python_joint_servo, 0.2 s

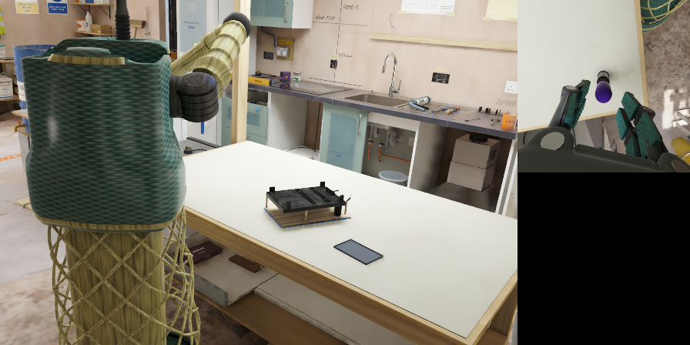R joints 115 11 49 96 116 55 46, 733 69 231, 1 1 -100, -36 93 0, 55. Torso joints 739. Base. Camera -1361 -481 800, 94 4 -34, 5 -100 4
arm.servo_j([2.009, 0.192, 0.859, 1.675, 2.024, 0.955, 0.808])
arm.gripper.move(0.055)
torso.move(0.739)
base.move(0.000, 0.000, 0.000)

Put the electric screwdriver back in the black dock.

arm.servo_j([2.011, 0.192, 0.862, 1.673, 2.027, 0.959, 0.807])
arm.gripper.move(0.058)
